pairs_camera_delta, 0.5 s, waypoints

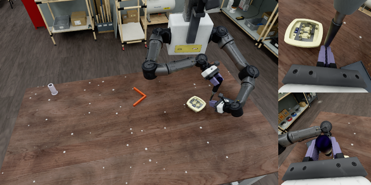R 496 -69 1118, 60 79 -14, -76 50 -42, 37. L 513 77 1262, -56 -17 81, 76 -50 42, 3. Base. Camera 1824, -2 -66 -75

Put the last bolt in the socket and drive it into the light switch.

R: position x=-1 y=+0 z=-2 rotation rx=-0.1 ry=+0.4 rz=+0.3 grip=-10 | L: position x=+0 y=-4 z=-5 grip=-2 | base forward=+0 left=+0 turn_left=+0.0
